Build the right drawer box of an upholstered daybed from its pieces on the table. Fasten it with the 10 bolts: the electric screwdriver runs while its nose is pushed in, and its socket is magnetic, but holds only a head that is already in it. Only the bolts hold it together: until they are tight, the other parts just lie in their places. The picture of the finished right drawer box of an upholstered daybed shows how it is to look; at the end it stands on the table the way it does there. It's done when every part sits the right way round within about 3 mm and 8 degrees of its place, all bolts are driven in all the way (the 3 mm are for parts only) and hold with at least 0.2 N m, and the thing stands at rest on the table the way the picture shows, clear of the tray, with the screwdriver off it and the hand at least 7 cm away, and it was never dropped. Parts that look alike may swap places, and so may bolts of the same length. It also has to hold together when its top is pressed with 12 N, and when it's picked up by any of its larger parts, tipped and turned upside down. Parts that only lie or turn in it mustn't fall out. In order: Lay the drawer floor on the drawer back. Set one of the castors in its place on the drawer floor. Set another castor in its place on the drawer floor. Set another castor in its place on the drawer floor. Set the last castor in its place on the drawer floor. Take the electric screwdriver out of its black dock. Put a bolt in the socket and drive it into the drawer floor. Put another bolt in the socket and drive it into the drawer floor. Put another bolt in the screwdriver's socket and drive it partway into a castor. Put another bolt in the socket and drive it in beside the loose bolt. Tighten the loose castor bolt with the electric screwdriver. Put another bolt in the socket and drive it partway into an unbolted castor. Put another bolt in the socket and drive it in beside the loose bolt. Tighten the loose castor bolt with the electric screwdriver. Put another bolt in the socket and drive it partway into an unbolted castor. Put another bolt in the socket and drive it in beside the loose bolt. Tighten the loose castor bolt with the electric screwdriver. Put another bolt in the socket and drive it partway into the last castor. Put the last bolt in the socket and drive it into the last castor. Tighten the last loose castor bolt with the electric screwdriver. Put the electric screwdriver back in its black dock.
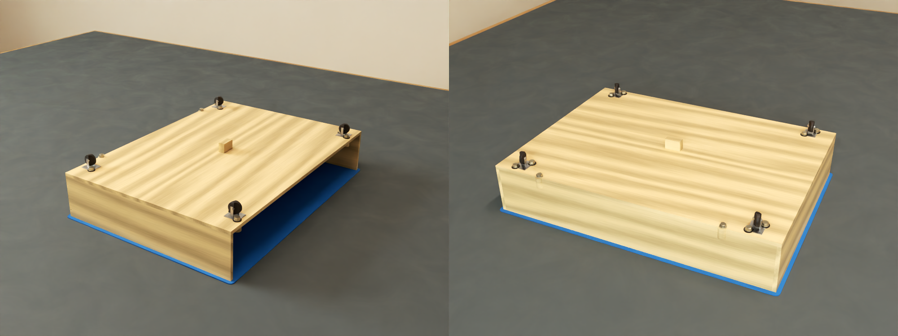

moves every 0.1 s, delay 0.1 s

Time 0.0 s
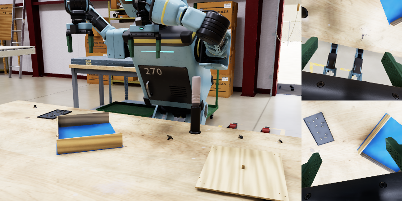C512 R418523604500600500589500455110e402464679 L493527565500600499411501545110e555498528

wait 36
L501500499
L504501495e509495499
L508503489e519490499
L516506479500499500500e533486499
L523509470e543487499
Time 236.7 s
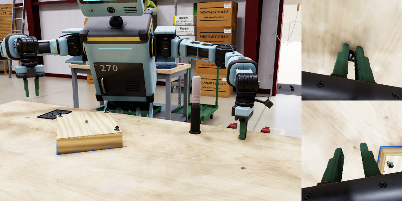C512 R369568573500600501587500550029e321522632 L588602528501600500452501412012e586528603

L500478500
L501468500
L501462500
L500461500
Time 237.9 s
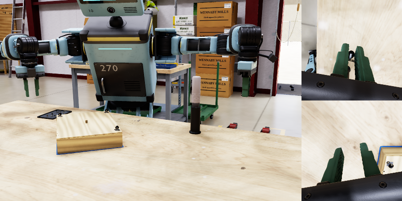C512 R369568573500600501587500550029e321522632 L588557528501600500452500412012e587515605

L497461500500501500500
L494461501499502500500e495483497
L486465502496506500500
L477472504493510501500
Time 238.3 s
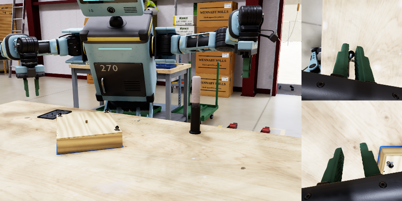C512 R369568573500600501587500550029e321522632 L587540528501600499451500413012e585509602

L471483506491512501500
L467491506489514501500
L465497505489514502500
L464499505490514502500
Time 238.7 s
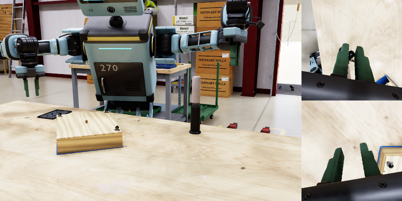C512 R369568573500600501587500550029e321522632 L575531530499599486436488424012e589508608

L464501505490515502500
L465501505489515502500
L465500505489514502500
L465500506489514502500
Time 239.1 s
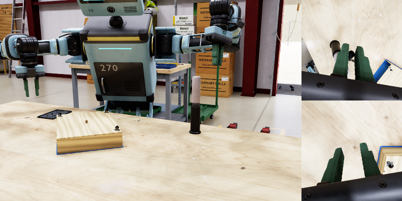C512 R369568573500600501587500550029e321522632 L559531532492595471422476443012e592511613

L465501506489515501500e505501510
L465501506489515501500
L465500506489514502500
L464501506490514502500
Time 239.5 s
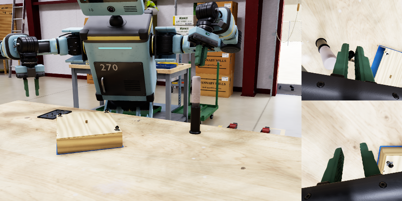C512 R369568573500600501587500550029e321521632 L543531535482589458412467467012e594512617

L464501506490515501500
L464500506489515501500
L464500506489515502500
L464500507489514502500
